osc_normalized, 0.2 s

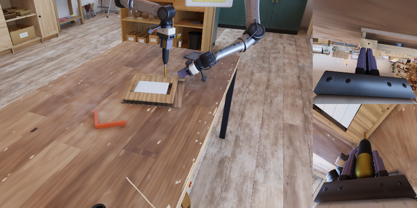R 471 -236 218, 1 0 -100, -69 -73 -1, 36. L 465 -145 53, -9 -81 -57, 99 -11 1, 2. Base. Camera 1817 -129 650, -85 -10 -51, -12 99 0

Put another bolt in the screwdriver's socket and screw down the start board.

[0.001, 0.000, 0.038, 0.000, 0.000, 0.000, 0.99, 0.000, 0.000, 0.000, 0.000, 0.000, 0.000, 0.92, 0.000, 0.000, 0.000]
